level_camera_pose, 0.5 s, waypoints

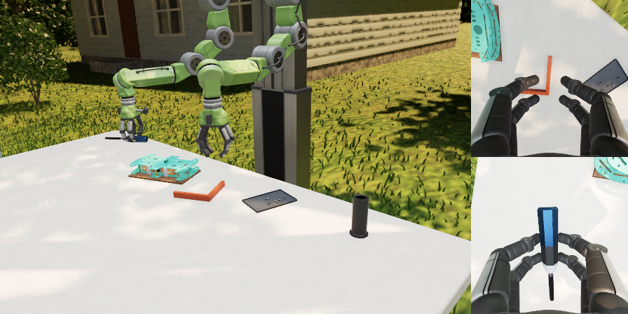R -469 465 1636, 0 100 1, -28 1 -96, 21, tips 18 -19 145, 18 18 144, -18 19 144, -18 -18 144. L -85 409 1226, 0 100 0, 95 0 -30, 33, tips 18 25 146, 18 -25 147, -18 -25 146, -18 25 147. Base. Camera 550, -2 33 94, 100 5 0
R383616659500600501472501404021t500500500i500500500m500500500r500500500 L479602556500600500595500470033t500500500i500500500m500500500r500500500 B500500500

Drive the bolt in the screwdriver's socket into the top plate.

R383615659500600501472501404006t500525487i500465481m500464481r500536480
